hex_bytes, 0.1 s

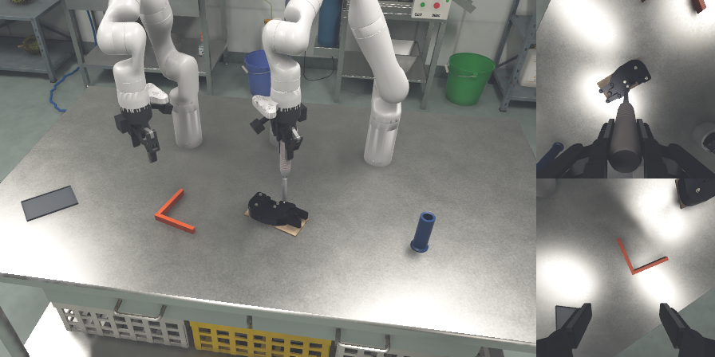R -328 747 1021, -1 100 0, 64 0 -77, 85. L 48 745 1025, 3 100 0, -48 1 88, 30. Camera 978, 0 64 77, 100 0 0

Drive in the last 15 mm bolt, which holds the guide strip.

8008008008008008000007F580381B800800800C33
